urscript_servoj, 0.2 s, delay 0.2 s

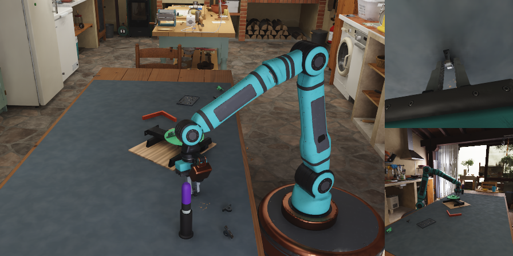R joints -29 9 109 11 63 -99, 599 345 19, -10 15 -98, -84 -54 0, 21. Base. Camera 526 1553 846, 6 -90 -43, -100 -7 1
servoj([-0.5098, 0.1522, 1.9096, 0.1956, 1.1045, -1.7234])
rq_move(207)
set_base([0.000, 0.000, 0.0000])

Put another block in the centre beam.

servoj([-0.5104, 0.1486, 1.9158, 0.1970, 1.0947, -1.7248])
rq_move(239)
